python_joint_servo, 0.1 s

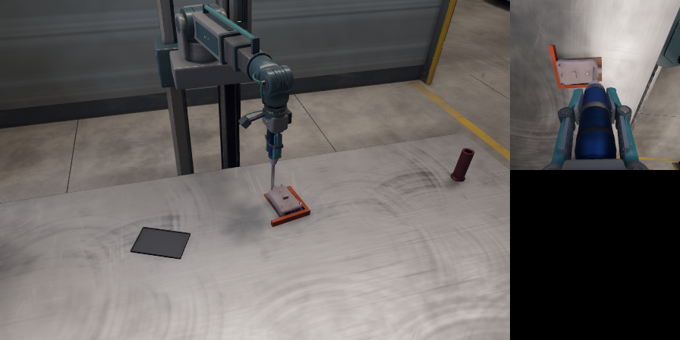R joints -11 92 69 69 0 -92 -89, 634 110 194, -1 1 -100, -99 -17 1, 33. Torso joints 670. Base. Camera 1572 -205 888, -76 21 -62, 26 97 1
arm.servo_j([-0.186, 1.606, 0.069, 0.069, 0.005, -1.613, -1.553])
arm.gripper.move(0.033)
torso.move(0.670)
base.move(0.000, 0.000, 0.000)

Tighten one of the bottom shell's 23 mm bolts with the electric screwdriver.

arm.servo_j([-0.187, 1.596, 0.069, 0.069, 0.001, -1.606, -1.552])
arm.gripper.move(0.000)
